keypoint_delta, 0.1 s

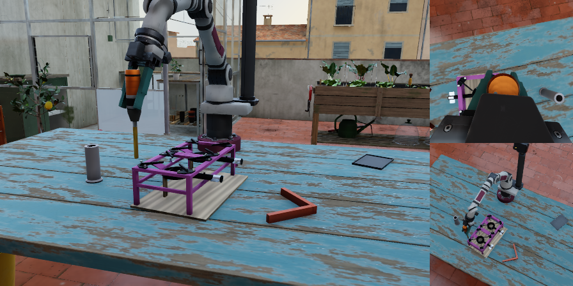R -192 113 830, -23 90 -37, -85 0 53, 34. Camera 364, 0 24 97, 100 -1 0

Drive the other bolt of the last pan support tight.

R500499500471500519530500482
